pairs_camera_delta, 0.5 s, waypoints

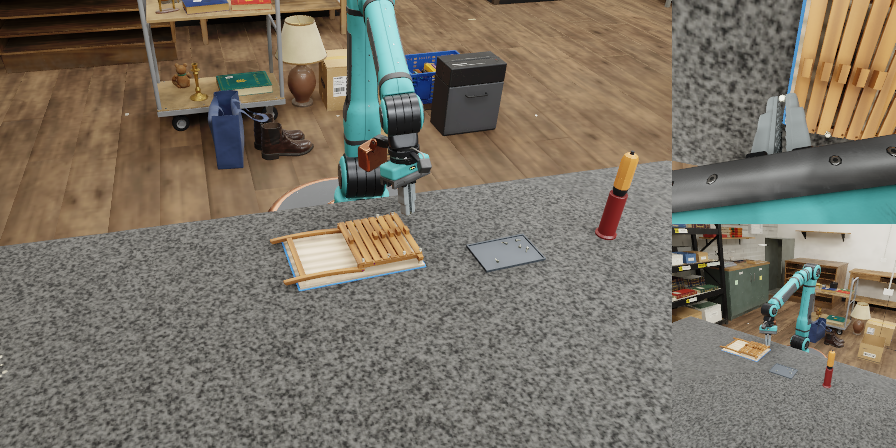R 165 -36 1391, 11 88 46, -79 36 -50, 6. Base. Camera 855, 0 -81 -58

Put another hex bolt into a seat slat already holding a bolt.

position x=-102 y=-13 z=+27 rotation rx=-21.2 ry=+22.5 rz=+3.4 grip=-6 | base forward=+0 left=+1 turn_left=+0.0
